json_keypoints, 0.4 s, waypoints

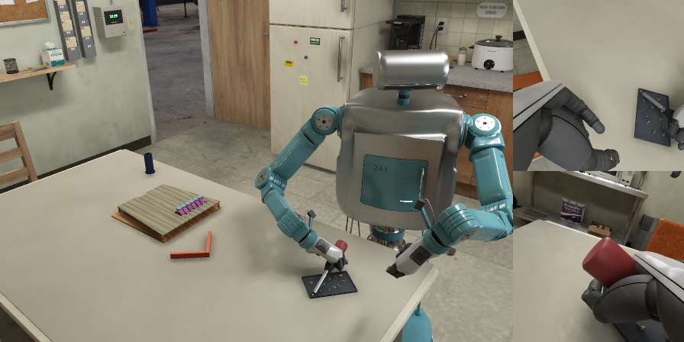R 356 -130 10, -36 27 -89, 46 89 9, 0, tips 35 65 102, 20 38 67, 5 38 66. L 510 35 178, -66 -34 -68, -74 44 50, 14, tips 15 -26 124, 15 -68 125, 7 -44 74. Base. Camera 1510 19 899, -85 -31 -43, -33 94 -3
{"right": {"points": [398.5, -162.1, 117.3, 351.2, -138.4, 9.1, 360.3, -120.7, 10.8], "thumb": [34.6, 65.2, 101.8], "index": [20.0, 38.4, 66.7], "middle": [5.3, 38.3, 65.6]}, "left": {"points": [589.0, 75.1, 259.6, 497.5, 42.3, 187.1, 523.0, 27.2, 169.8], "thumb": [15.0, -26.2, 124.3], "index": [15.1, -67.7, 124.9], "middle": [6.5, -43.6, 74.0]}, "base": [0.0, 0.0, 0.000]}

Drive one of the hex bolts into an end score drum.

{"right": {"points": [404.4, -146.1, 114.9, 361.7, -115.3, 6.6, 373.5, -99.3, 8.4], "thumb": [33.6, 69.2, 99.8], "index": [21.1, 47.3, 57.5], "middle": [5.5, 46.3, 58.5]}, "left": {"points": [589.0, 75.2, 259.6, 497.5, 42.4, 187.1, 523.0, 27.3, 169.9], "thumb": [15.2, -26.7, 124.3], "index": [15.1, -67.6, 124.9], "middle": [6.5, -43.6, 74.1]}, "base": [0.0, -0.2, 0.000]}
